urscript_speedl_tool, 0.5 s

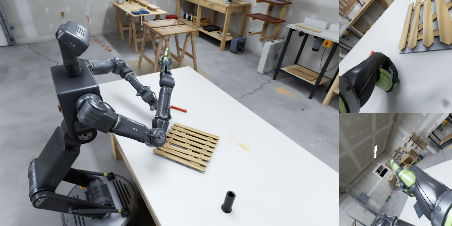R -52 504 1235, -69 -11 72, 72 -15 67, 0, tips 67 94 79, 22 35 66, 6 32 58, -12 29 54, -27 35 68. L 3 945 1195, 4 100 -4, -99 3 -15, 0, tips 17 -40 106, 19 -53 107, 6 -44 69, -10 -41 61, -21 -40 55. Base. Camera 942, 2 59 81, 100 -4 0

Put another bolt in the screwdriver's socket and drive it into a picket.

speedl(in_tool([0.000, 0.000, 0.000, 0.00, 0.00, 0.00]), a=5) # right
rq_move(254) # right
set_thumb([0.000, 0.000, 0.000]) # right
set_index([0.000, 0.000, 0.000]) # right
set_middle([0.000, 0.000, 0.000]) # right
set_ring([0.000, 0.000, 0.000]) # right
set_little([0.000, 0.000, 0.000]) # right
speedl(in_tool([0.000, 0.000, 0.000, 0.00, 0.00, 0.00]), a=5) # left
rq_move(253) # left
set_thumb([0.000, 0.012, 0.001]) # left
set_index([-0.002, -0.012, 0.002]) # left
set_middle([0.000, 0.000, 0.005]) # left
set_ring([0.000, 0.001, 0.005]) # left
set_little([-0.001, 0.001, 0.003]) # left
set_base([0.000, 0.000, 0.000])
